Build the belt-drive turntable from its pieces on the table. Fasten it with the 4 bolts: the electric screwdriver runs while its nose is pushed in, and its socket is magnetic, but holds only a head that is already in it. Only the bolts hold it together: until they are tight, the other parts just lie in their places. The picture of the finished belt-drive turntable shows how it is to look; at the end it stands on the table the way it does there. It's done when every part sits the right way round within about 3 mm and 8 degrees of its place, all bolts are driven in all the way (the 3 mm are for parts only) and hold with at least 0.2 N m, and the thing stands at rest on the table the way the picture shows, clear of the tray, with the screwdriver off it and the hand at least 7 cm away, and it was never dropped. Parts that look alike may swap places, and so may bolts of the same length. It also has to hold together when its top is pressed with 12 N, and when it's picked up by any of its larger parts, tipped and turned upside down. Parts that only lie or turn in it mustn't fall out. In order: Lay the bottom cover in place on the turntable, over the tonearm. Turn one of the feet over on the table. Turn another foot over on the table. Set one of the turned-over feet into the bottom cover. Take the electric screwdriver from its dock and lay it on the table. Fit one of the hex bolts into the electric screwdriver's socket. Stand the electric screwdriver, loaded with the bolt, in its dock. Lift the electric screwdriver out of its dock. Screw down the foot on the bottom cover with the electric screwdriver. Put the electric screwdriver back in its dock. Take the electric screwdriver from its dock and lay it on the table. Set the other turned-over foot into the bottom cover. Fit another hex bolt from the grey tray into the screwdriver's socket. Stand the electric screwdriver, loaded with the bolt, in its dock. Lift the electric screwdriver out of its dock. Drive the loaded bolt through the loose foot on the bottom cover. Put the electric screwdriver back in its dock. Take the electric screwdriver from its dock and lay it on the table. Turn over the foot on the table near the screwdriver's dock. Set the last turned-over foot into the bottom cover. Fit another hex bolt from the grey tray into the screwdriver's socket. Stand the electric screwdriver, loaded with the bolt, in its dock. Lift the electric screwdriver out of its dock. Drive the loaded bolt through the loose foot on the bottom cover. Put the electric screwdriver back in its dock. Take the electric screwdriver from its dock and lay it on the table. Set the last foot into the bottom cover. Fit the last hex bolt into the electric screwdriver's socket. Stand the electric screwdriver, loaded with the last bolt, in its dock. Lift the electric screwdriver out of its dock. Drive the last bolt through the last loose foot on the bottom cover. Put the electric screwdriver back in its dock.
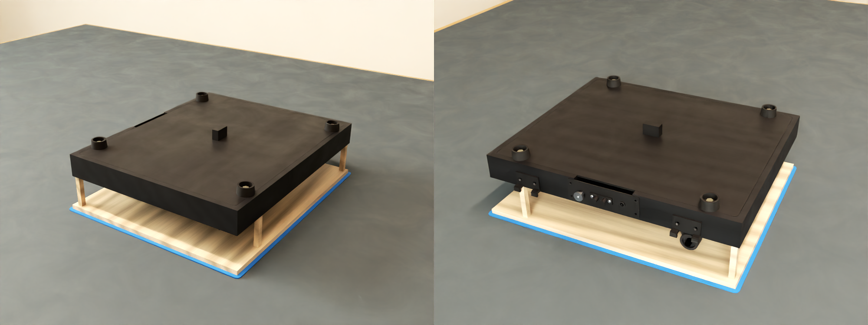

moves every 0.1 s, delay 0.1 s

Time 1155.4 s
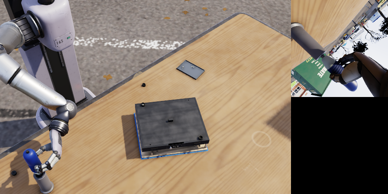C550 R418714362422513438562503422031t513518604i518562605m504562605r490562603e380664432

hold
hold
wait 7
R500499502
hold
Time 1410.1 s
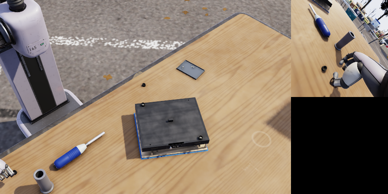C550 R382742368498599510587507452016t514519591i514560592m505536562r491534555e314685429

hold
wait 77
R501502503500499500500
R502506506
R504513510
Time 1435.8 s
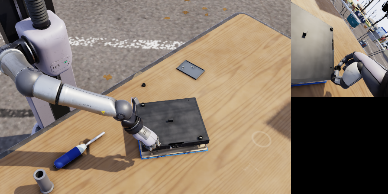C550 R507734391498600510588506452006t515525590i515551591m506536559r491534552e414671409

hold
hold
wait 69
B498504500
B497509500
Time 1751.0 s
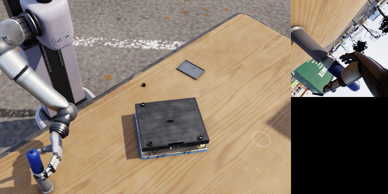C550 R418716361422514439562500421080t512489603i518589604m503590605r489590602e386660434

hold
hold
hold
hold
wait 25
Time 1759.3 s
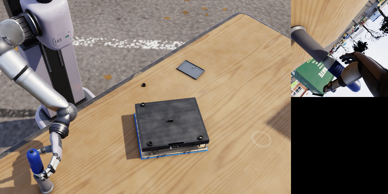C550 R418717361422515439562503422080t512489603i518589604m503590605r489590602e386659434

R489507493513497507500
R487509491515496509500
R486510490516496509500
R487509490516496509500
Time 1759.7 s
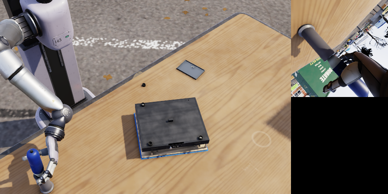C550 R414720358423517439563520425080t512489603i518589604m503590605r489590602e383659433

R488508492515497508500
R490506493513497507500
R492505495510498505500
R493503496508498504500
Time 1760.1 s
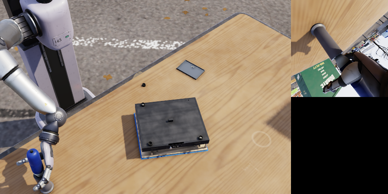C550 R411722355423520439563535431080t512489603i518589604m503590605r489590602e381659433

R495502497506499503500
R496502498505499503500
R497501499504499502500
hold
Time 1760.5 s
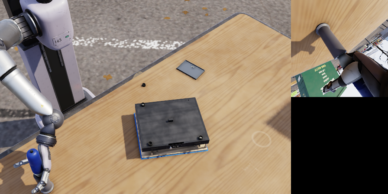C550 R409723354423521439563542434080t512489603i518589604m503590605r489590602e380659433

hold
hold
hold
hold
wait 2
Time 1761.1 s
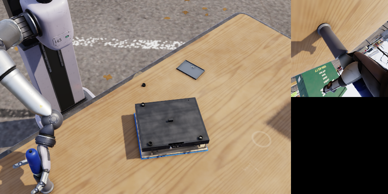C550 R409723354423521439563543435080t512489603i518589604m503590605r489590602e380659433

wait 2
Rt501501500i500499501
Rt503508502i500482503m500491501r500497501
Rt509527503i500454492m501466493r500480501
Rt513548494i499446467m501447468r502446482
Rt512550485i499469450m501456456r502446459
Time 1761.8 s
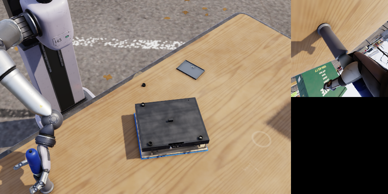C550 R409723354423521439563543435041t518506606i518554603m504565602r489576603e380659433

Rt507536484i500491461m500480459r504468449
Rt503519488i500502481m500496480r501492468
Rt501512491i500502483m500499485
Rt500513489i500502482m500499484r500500486
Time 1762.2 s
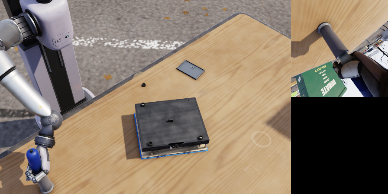C550 R409723354423521440563543435000t529546592i517533570m504534569r492531565e380659433

Rt497513489i500503481m500500483r500501485
Rt498511491i500504480m501500482r500501483
Rt500510493i500504479m501501481r500502482
Rt500510493i500505479m501502480r500503481
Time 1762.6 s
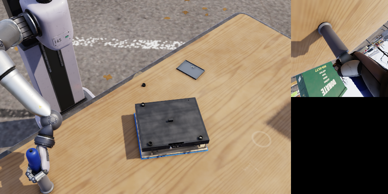C550 R408723354423521440563543435000t528550586i517533569m505534568r492530564e379659433

R503496503i500505478m500503479r500504481
R504489503t499511494m500503478r500505480e496498501
R504479503t499511493i500504477r500505479
R504465504500500499500t499512493m500503477
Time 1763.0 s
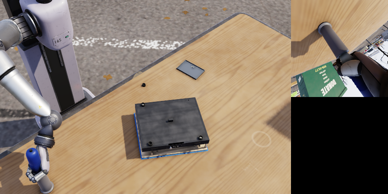C550 R409723354423521440563543435000t529551586i517533568m505533568r492530563e379658433

R501452503501500498500i500504477r500505478
R499443501503500497500t498513493i500504476m500503476
R498440500504500496500t498511494m500503475r500505477e481479512
R499441499504500496500i500504475r500505476
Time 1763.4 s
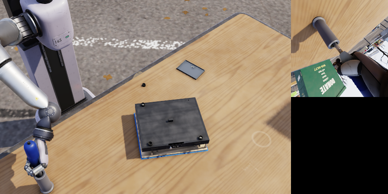C550 R409710354424523440564543436000t530552587i517533568m504533567r492530563e375652437

R499449500504500496500t498512493m500503475
R500460501i500506474r500505476
R500472501502500498500t497513492
hold
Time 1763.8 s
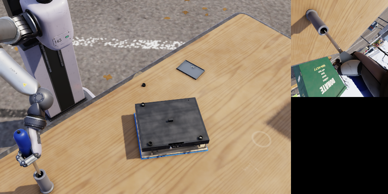C550 R409695353424528441565543437000t530551588i517532568m504532567r492529562e372648439

R500491502m501503475r500506475
Ri499506475
Rr499507475
hold
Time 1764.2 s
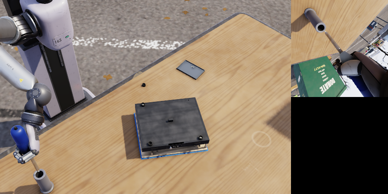C550 R409693353425528441565543438000t529551588i517532568m505532567r492528562e371648439

Rr499508476
Rr500508475
hold
Rr500508477
Rr500507475
hold
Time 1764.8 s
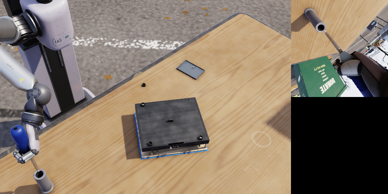C550 R409693353425528441565543438000t529551588i517532568m505532567r492528562e371648439

Rr500508476
Rr500507475
Rm500503475
Rr499508476
Rt498512491r500507475
hold
Rt498512492r500508476
Rr500508475
hold
Rt498511493r499508476
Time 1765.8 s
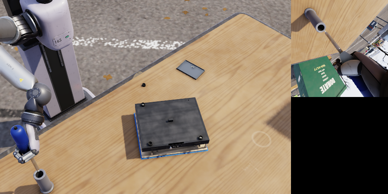C550 R409693353425528441565543438000t530551588i517532568m504532567r492528562e371648439

Rr500507475
Rt498511494
Rr500508476
Rr500508475
hold
Rr499508476
Rr499507475
hold
Rt497511493r500508477
Rr500508475
hold
Rr500508476
Rt498511494r500508475
hold
Rr500508476
Rr500508475
Rm501503475
Rr500508476
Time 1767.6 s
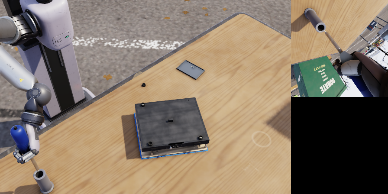C550 R409693353425528441565543438000t529551588i517532568m505532567r492528562e371648439

Rr500508475
hold
Rr500508476
Rr500508475
hold
Rr499508476
Rr499508475
hold
Rr500508477
Rr500508475
hold
Rr500508476
Rr500508475
Rm500503475
Rr500508476
Rr500508475
hold
Rt498511493r500508476
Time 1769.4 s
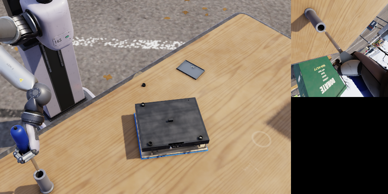C550 R409693353425528441565543438000t529551588i517532568m504532567r492528562e371648439

Rr500508475
hold
Rr499508476
Rr500508475
Rt499511494
Rr500508477
Rr500508475
Rt498511493
Rr499508476
Rr499508475
hold
Rr500508477
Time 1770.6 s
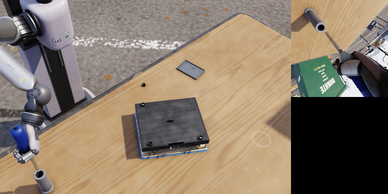C550 R409693353425528441565543438000t530551588i517532567m504532567r492528562e371648439

hold
Rr500508475
hold
Rr500508477
hold
Rr500508475
hold
Rr500508476
hold
Rr500508475
hold
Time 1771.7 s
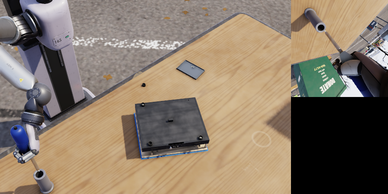C550 R409693353425528441565543438000t530551588i517532567m504532567r492528562e371648439

Rr500508476
hold
Rm501504475r500508475
hold
Rr499508476
hold
Rr500508475
Ri499507475
Rt499511494r500508477
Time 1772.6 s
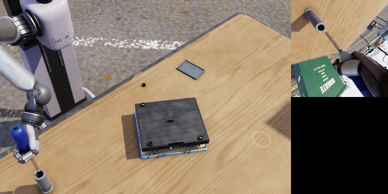C550 R409693353425528441565543438000t531551588i517532567m505532567r492528562e371648439

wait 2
Rt498511493r500508475
hold
Rr500508477
Rm500504475
Rr499508475
hold
Rr499508477
hold
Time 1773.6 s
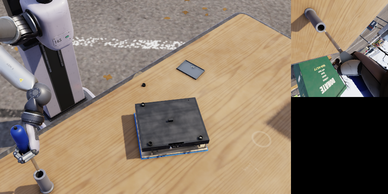C550 R409693353425528441565543438000t531551588i517532567m504532567r492528562e371648439

Rr500508475
Rr500508477
Rr500508475
hold
Ri500507475
Rr500508477
Rt497511494r500508475
Rr500508477
hold
Rr500508475
Rr500508477
Rr500508475
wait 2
Rr500508477
Rr500508475
Rr500508477
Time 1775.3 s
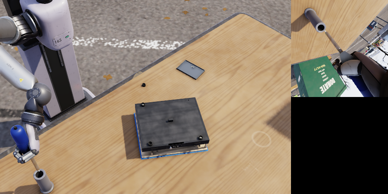C550 R409693353425528441565543438000t531551588i517532567m504532567r492528562e371648439

hold
Rr500508475
Rt498511493r500508477
Rr500508475
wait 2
Rr500508477
Rr500508475
Rr500508477
hold
Rr500508475
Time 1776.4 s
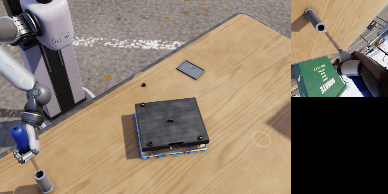C550 R409693353425528441565543438000t531551588i517532567m504532567r492528562e371648439

Rr500508477 B504506500
Rr500508475 B512517500
Rr500508477 B521530500
Rr500508475 B528540500
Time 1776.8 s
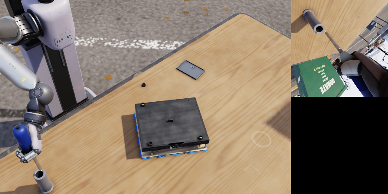C550 R415692354425529441565543438000t531551588i517532567m504532567r492528562e379647440

Rr500508477 B533547500
B535551500
Rr500508475 B534550500
Rr500508477 B531544500
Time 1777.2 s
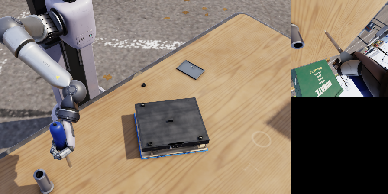C550 R441693357424528441565543438000t531551588i517532567m504532567r492528562e403648443

Rr500508475 B525535500
Rr500508477 B516523500
R497498501 B507510500
Rr500508475
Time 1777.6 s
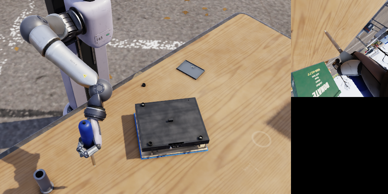C550 R454692358424528441565543438000t531551588i517532567m504532567r492528562e415647444

Rr499508477
R500499500501500499500r500508475
Rr500508477
hold
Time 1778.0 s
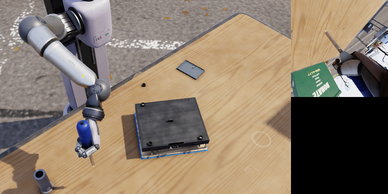C550 R453693358425529441565543438000t531551588i517532567m504532567r492528562e415648444

Rr500508475
Rr500508477
hold
Rr500508475
Rr500508477
hold
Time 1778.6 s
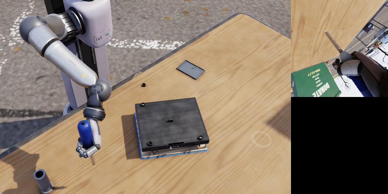C550 R453693358425529441565543438000t531551588i517532567m504532567r492528562e415648444

Rr500508475
Rr500508477
hold
Rr500508475
Rr500508477
hold
R502498503r500508475
R507499506m501504475r500508477
R515500511
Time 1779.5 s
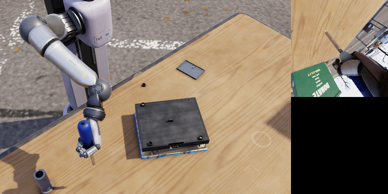C550 R453693358425529441565543438000t531551588i517532567m504532567r492528562e416648444

R526501517r500508475
R537501524501500500500r500508477
R547502530e531497504
R555503536501499500500r500508475
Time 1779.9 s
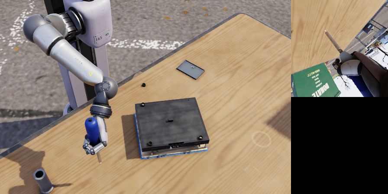C550 R460693363425529441565544438000t531551588i517532567m505532567r492528562e422646445

R560504539501499500500r500508477
R562505540e545503508
R564505540501500500500r500508475
R563505539502500500500m500504475r500508477
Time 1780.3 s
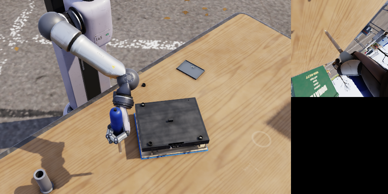C550 R478695374425529441565544439000t531551588i517532567m505532567r492528562e435647448

R560505538
R554505535501499500500r500508475e542511512
R545507531501499500500
R535511525r499508477
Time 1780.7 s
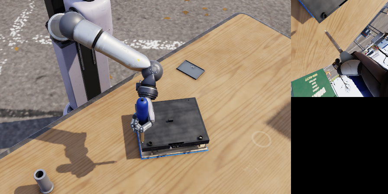C550 R496697384425529441565545439000t531551587i517532567m504532566r492528562e449650452

R523514517r500508475
R514515511r500508477
R506511506r500508475
Rr500508477
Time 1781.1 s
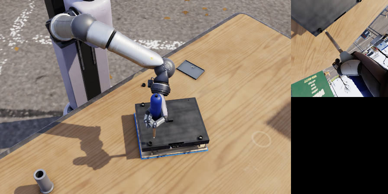C550 R504702389425529441565546440000t531551587i517532567m504532566r492528562e454653453

Rr500508475
Rr500508477
Rr500508475
Rr500508477
Rr500508475
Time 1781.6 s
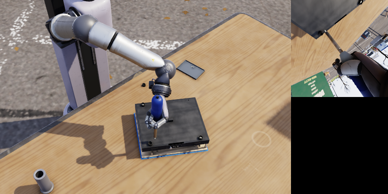C550 R504703390425529441565546440000t531551587i517532567m504532566r492528562e455653453

Rr500508477
Rt498511494r500508475
Rr500508477
Rr500508475
Rr500508477
Rt498511493r500508475
Rr500508477
Rr500508475
Rr500508477
Rm501504475r500508475
Rr500508477
Rm501504476r500508475
Rm501504475r500508477
Rr500508475
Rm500504476r500508477
Ri499507475m500504475r500508475
Rr500508477
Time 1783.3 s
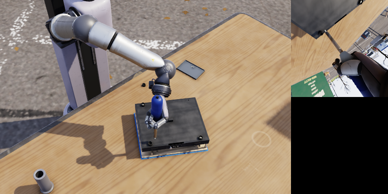C550 R504703390425529441565546440000t531551587i517532567m505532566r492528562e455653453

Rr500508475
Rr500508477
Rr500508475
Rr500508477
Rr500508475
Rr500508477
Rm501504476r500508475
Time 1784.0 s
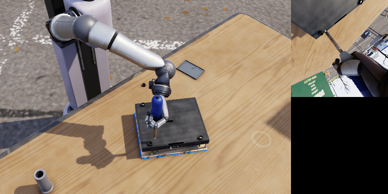C550 R504703390425529441565546440000t531551587i517532567m504532566r492528562e455653453

Rm501504475r500508477
Rr500508475
Ri500507475m500504476r500508477
Rt497511494m500504475r500508475
Rr500508477
Rm501504476r500508475
Rm501504475r500508477
Rr500508475
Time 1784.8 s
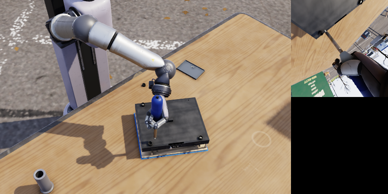C550 R504703390425529441565546440000t531551588i517532567m505532566r492528562e455653453

Rm500504476r500508477
Rm500504475r500508475
Rr500508477
Rm501504476r500508475
Rm501504475r500508477
Rr500508475
Rm500504476r500508477
Rm500504475r500508475
Rr500508477
Rm501504476r501508475
Rm501504475r500508477
Rr500508475
Rm501504476r500508477
Rm500504475r500508475
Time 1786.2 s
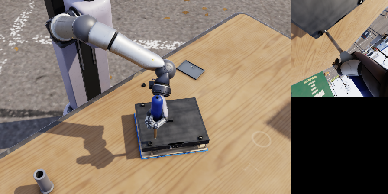C550 R504703390425529441565546440000t531551588i517532567m504531566r492528562e455653453

Rr500508477
Rm500504476r500508475
Rm501504475r500508477
Rr500508475
Rm501504476r500508477
Rm501504475r500508475
Rr500508477
Rm500504476r500508475
Rm500504475r500508477
Rr500508475
Rt498511493r500508477
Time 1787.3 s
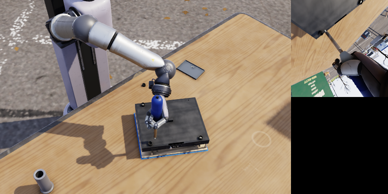C550 R504703390425529441565546440000t531551587i517532567m504531566r492528562e455653453

Rr500508475
Rr500508477
Rm501504476r500508475
Rm501504475r500508477
Rr500508475
Rm501504476r500508477
Rm500504475r500508475
Rr500508477
Rt497511494m500504476r500508475
Rm501504475r500508477
Rr500508475
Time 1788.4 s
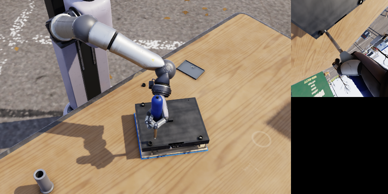C550 R504703390425529441565546440000t531551588i517532567m505531566r492528562e455653453

Rm501504476r500508477
Rm501504475r500508475
Rr500508477
Rm500504476r500508475
Rm500504475r500508477
Rr500508475
Rm501504476r500508477
Rm501504475r500508475
Ri501506475r500508477
Rr500508475
Rr500508477
